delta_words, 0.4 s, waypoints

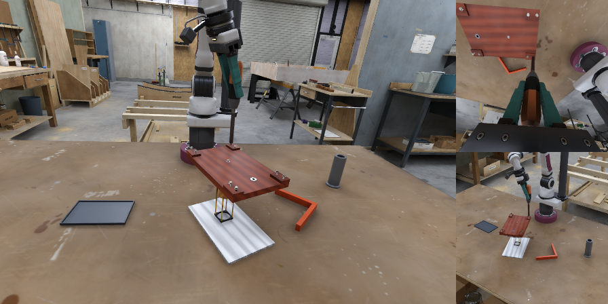R 24 86 611, 31 93 18, -49 -1 87, 29. Camera 407, 3 38 92, 100 -7 0

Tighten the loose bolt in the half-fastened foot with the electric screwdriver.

R down 3 tipaway 0 close 29
